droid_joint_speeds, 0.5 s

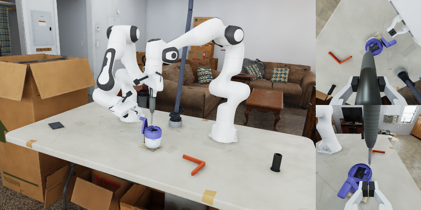R joints -13 6 27 147 92 69 -152, 444 -91 212, -4 97 -25, 100 5 0, 1. L joints 11 -7 30 124 4 62 -5, 445 17 342, 0 0 -100, -68 -73 0, 33. Camera 1617 576 662, -87 -39 -28, -42 91 4

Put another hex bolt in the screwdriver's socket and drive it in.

[0.14, -0.12, 0.12, 0.15, 0.11, -0.16, -0.03, 0.93, 0.00, 0.01, 0.00, 0.07, 0.00, -0.08, 0.00, 0.75]
